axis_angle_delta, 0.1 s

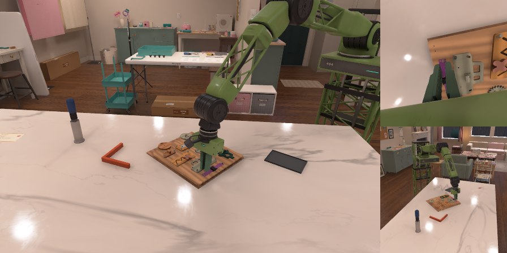R 1109 -12 32, 12 5 -99, 17 -98 -3, 10. Base. Camera 1602 539 593, -54 -71 -45, -79 61 0

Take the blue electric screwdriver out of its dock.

position: 0.1 0.0 2.9; rotation: 0.33 0.92 -0.20 0.1; gripper: 4.6
base: 0.0 0.0 0.0
